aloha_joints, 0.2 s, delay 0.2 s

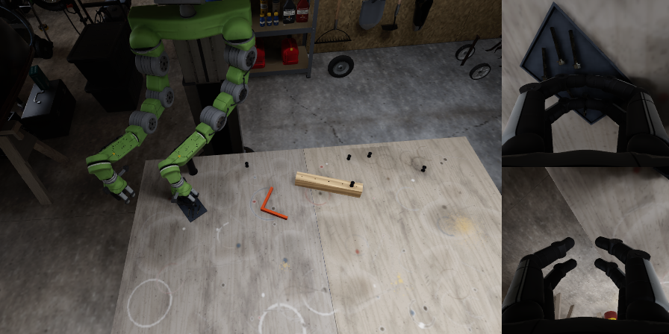R joints 20 13 62 35 123 143 44, 560 -372 136, 0 0 -100, 50 87 -1, 28, tips 18 -22 147, 18 22 147, -18 22 147, -18 -22 147. L joints -39 25 39 26 24 -107 148, 537 -110 6, 13 13 -98, -25 -96 -16, 0, tips 18 6 130, 18 -6 130, -18 -7 131, -18 8 130. Torso joints 662. Base. Camera 1278 240 1286, -59 -3 -81, 4 100 -7
[-0.677, 0.428, 0.684, 0.452, 0.412, -1.869, 2.588, 0.00, 0.018, 0.006, 0.130, 0.018, -0.006, 0.130, -0.018, -0.007, 0.131, -0.018, 0.008, 0.130, 0.346, 0.227, 1.088, 0.614, 2.154, 2.501, 0.760, 0.22, 0.018, -0.022, 0.147, 0.018, 0.022, 0.147, -0.018, 0.022, 0.147, -0.018, -0.022, 0.147, 0.662, 0.000, 0.000, 0.000]

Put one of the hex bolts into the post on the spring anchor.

[-0.678, 0.402, 0.764, 0.454, 0.452, -1.947, 2.618, 0.00, 0.018, 0.004, 0.129, 0.018, -0.003, 0.128, -0.018, -0.003, 0.128, -0.018, 0.004, 0.128, 0.346, 0.226, 1.089, 0.615, 2.154, 2.501, 0.759, 0.22, 0.018, -0.022, 0.146, 0.018, 0.022, 0.147, -0.018, 0.022, 0.147, -0.018, -0.022, 0.147, 0.662, 0.000, 0.000, 0.000]
